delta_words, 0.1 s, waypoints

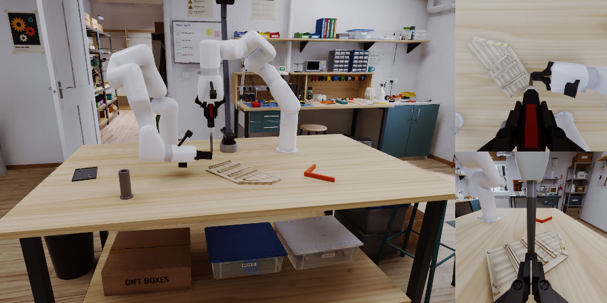R -92 388 1199, 98 10 18, 18 0 -98, 2. L -70 199 1201, 1 100 0, -98 1 -17, 28. Camera 1245, 0 30 96, 100 0 0

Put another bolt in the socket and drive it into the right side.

R down 1 tipaway 0 close 1 L right 0 tipleft 1 close 28
